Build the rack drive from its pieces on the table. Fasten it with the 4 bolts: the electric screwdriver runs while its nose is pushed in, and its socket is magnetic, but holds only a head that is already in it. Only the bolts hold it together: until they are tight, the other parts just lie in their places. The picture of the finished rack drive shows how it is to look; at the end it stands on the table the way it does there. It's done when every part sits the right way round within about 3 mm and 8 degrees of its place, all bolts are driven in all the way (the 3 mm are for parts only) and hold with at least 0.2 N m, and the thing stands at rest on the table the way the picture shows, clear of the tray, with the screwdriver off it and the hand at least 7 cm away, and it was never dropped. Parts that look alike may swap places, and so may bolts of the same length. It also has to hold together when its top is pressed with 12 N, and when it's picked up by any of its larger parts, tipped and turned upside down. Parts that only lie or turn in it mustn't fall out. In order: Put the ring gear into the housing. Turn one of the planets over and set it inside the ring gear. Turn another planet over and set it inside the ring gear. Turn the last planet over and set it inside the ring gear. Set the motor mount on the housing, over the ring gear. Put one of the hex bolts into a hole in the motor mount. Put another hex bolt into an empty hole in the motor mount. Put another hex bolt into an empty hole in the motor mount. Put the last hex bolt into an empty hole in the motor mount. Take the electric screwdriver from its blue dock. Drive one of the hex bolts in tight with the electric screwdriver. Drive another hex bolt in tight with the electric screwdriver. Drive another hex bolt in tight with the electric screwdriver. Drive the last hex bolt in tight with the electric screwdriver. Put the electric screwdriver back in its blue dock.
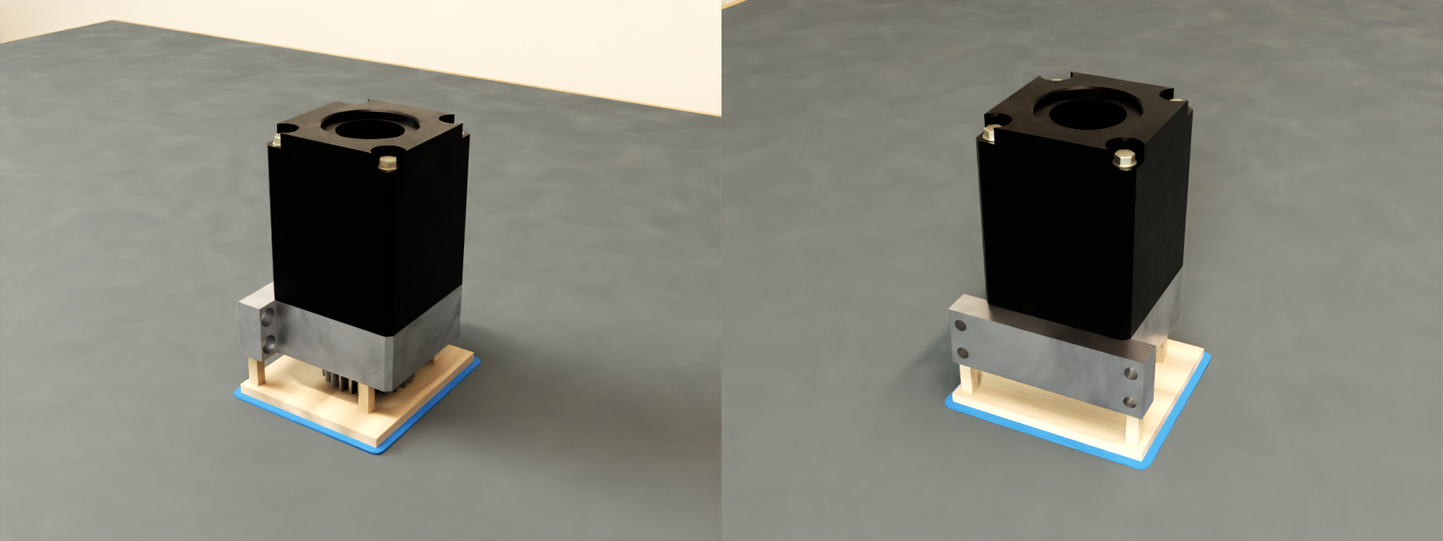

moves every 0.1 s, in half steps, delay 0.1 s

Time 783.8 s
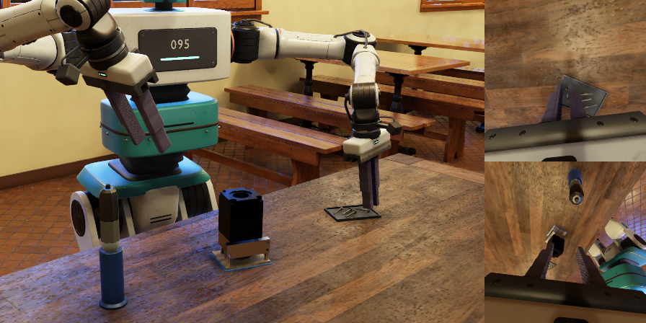C517 R460574507527591533418504556052e384533527 L578636603514599501431510428014e579550675

R457504457459442504500
R457506455461440508500
R460508457463442512500
R463508462468446513500
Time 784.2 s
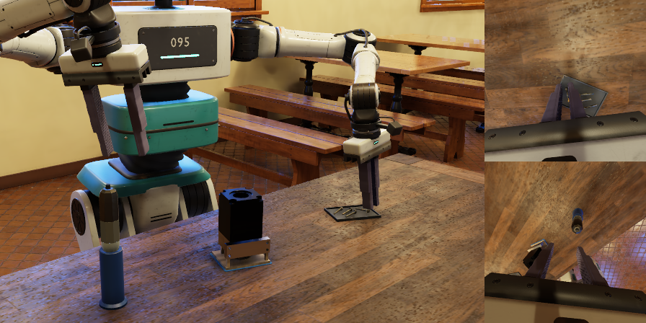C517 R451576497511599513401509513052e383530528 L578636603514599501431510428014e579549675

R470508473475454514500
R482510481482466511500
R492510491488480506500
R498506496495492504500
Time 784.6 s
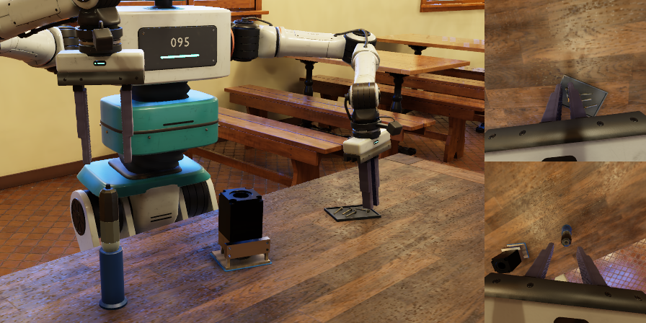C517 R446577493502600500401502486052e382530528 L578636603514599501431510428014e579549675

R500502500499498502500
hold
hold
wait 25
L500504500
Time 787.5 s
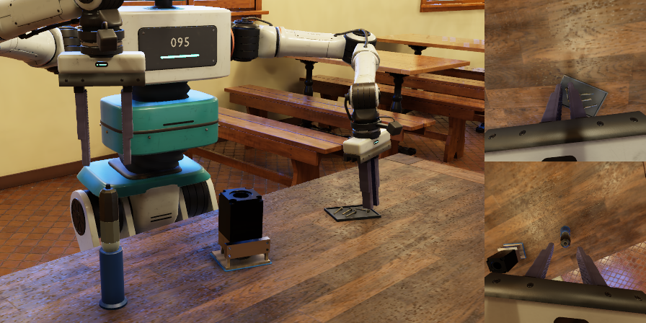C517 R446578493501600499401501485052e382530528 L578636603514599501431510428014e579549675

L499508502
L497512500
L500512500
L500512500
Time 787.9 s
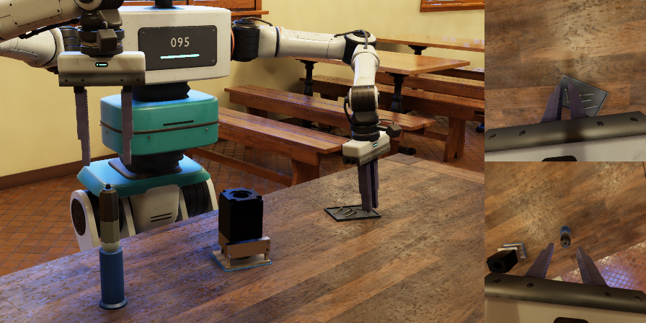C517 R446578493501600499401501485052e382530528 L578638604514599501431510428014e579550674

L500510500
L500506500
hold
hold
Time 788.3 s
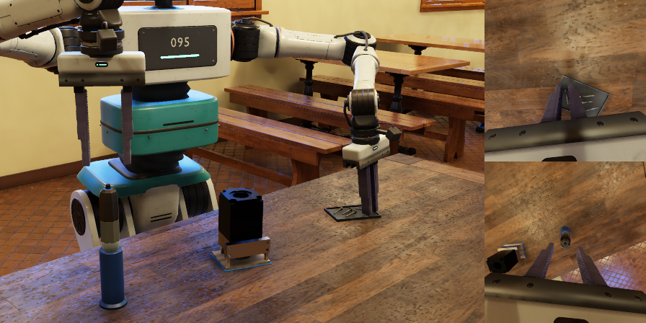C517 R446578493501600499401501485052e382530528 L578640604514599501431510428014e579550674

L500500500
hold
hold
L500500500500500500486
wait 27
L500498500
L500486500
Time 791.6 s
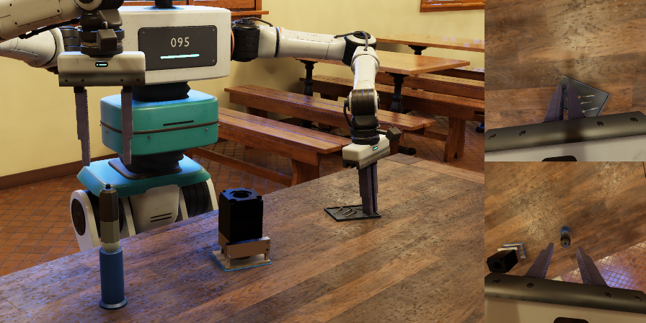C517 R446578493501600499401501485052e382530528 L578640604514599501431510428008e579550674

L498468499
L488446489501510508500
L473432480501522518500
L455428463501536528500
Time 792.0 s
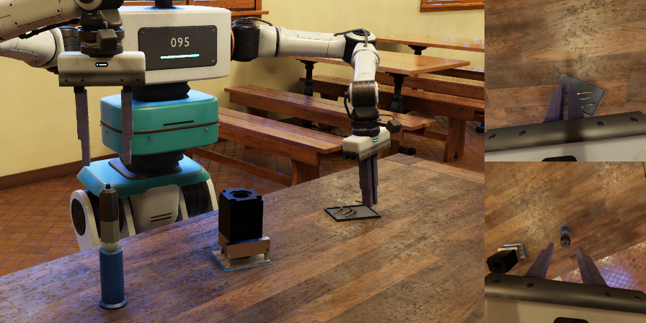C517 R446578493501600499401501485052e382530528 L576631602509600501427507432008e579548675

L441430453501546538500
L433432447496552545500
L428432446488554546500
L428432446481554546500
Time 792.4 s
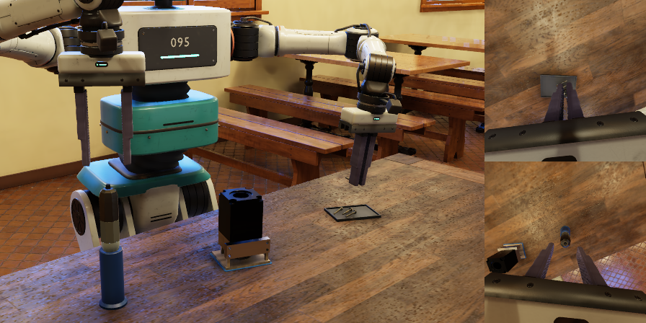C517 R446578493501600499401501485052e382530528 L563615592481598501409482461008e579546665

L429434444478552546500
L429438441471550546500
L429440441465546546500
L429444441459542544500
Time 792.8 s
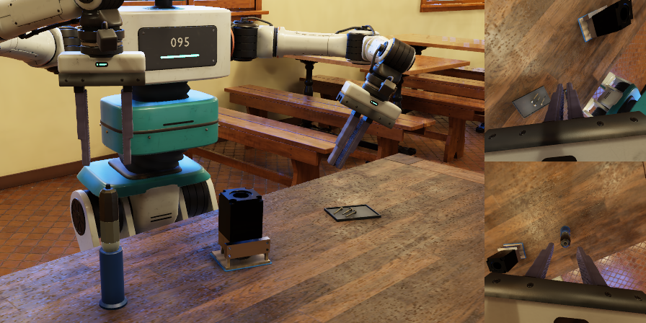C517 R446578493501600499401501485052e382530528 L547601581448585497415448504008e578548655

L427452437453536542500
L425462433447530540500
L425468433444524538500
L426476432439518534500
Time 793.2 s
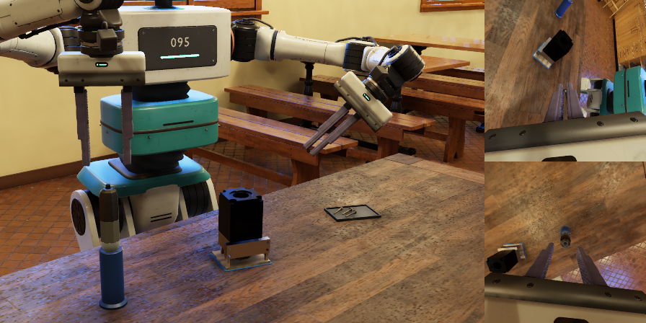C517 R446578493501600499401501485052e382530528 L531591567422562488440434546008e575557647

L427484430436512532500
L427494427433504529500e480566490
L427502425431496525500
L427506425431488518500
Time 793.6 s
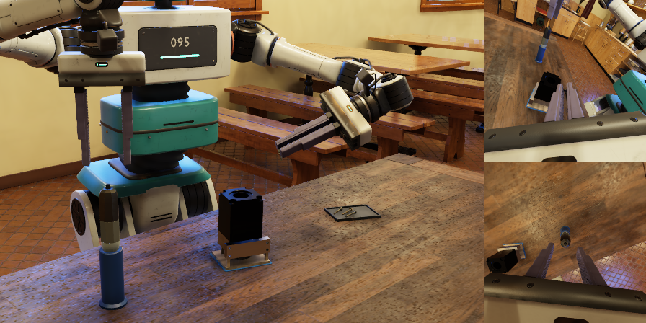C517 R446578493501600499401501485052e382530528 L515588552410532472459453578008e570571644

L430510427433482512500
L436516432438478506500
L445522441448474503500
L463526460466480499500
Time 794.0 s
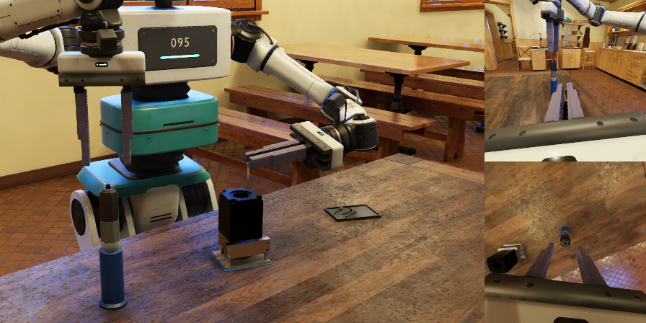C517 R446578493501600499401501485052e382530528 L500591536413505451451489586008e560589644

L483530480481488498500
L495520494
L498510499
hold
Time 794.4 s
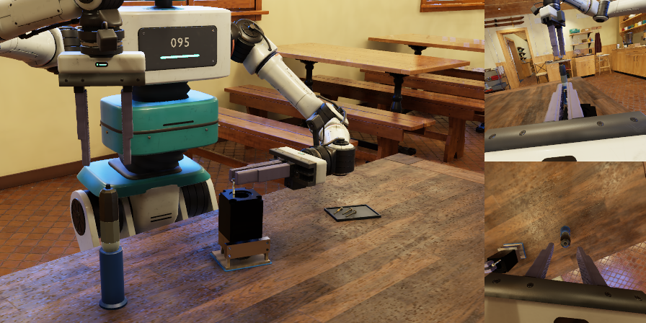C517 R446578493501600499401501485052e382530528 L496596532417499444444500583008e556594644

hold
hold
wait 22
L500504500
L498508499499500502500
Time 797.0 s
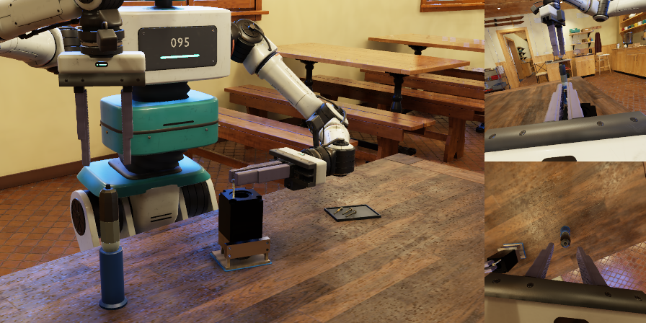C517 R446578493501600499401501485052e382530528 L496596532417499444444500583008e556594644

L498510499
L500510500
L500508500
hold
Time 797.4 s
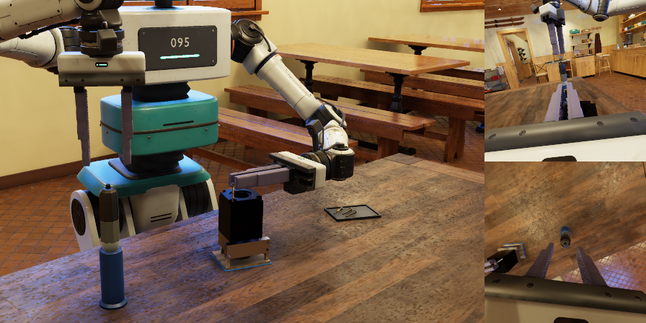C517 R446578493501600499401501485052e382530528 L496598532417498444444500583008e555596644

L500504500
hold
L500504500
L498502499
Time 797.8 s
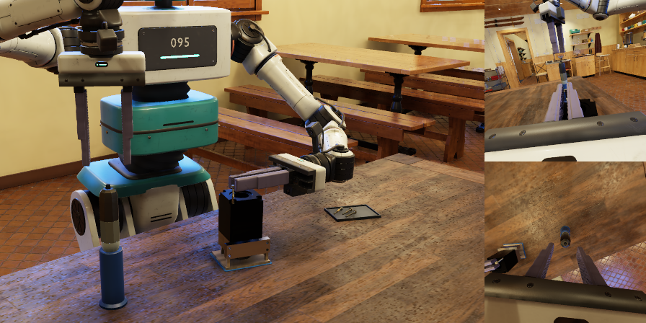C517 R446578493501600499401501485052e382530528 L496599532417498444444500583008e555596644

L500500497
L501500498
L503500500
L503500502
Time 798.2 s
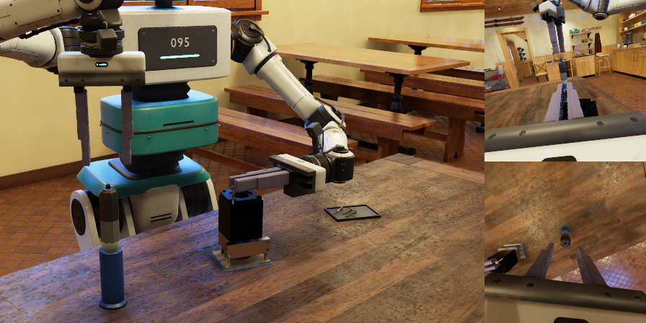C517 R446578493501600499401501485052e382530528 L496599531417498445445500583008e555596644

L500500503
hold
L497500500
L498502499
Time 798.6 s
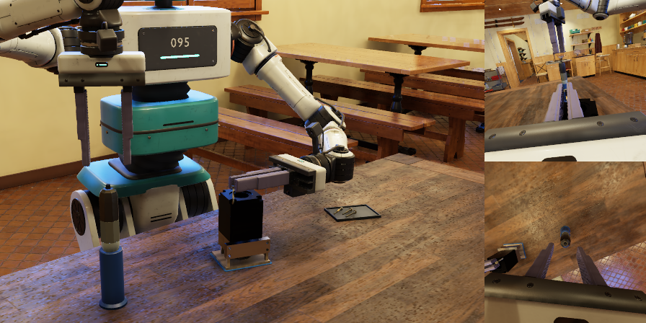C517 R446578493501600499401501485052e382530528 L496599532417498444444500583008e555596644

hold
L500502500
hold
L500502500
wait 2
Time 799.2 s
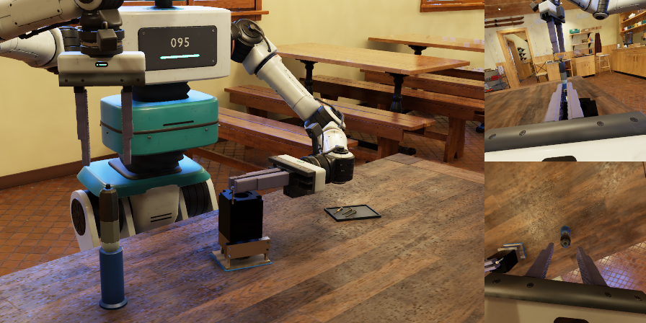C517 R446578493501600499401501485052e382530528 L496600532417498444444500583008e555596644

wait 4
L500502500
L500506500
L500510500
L502512501
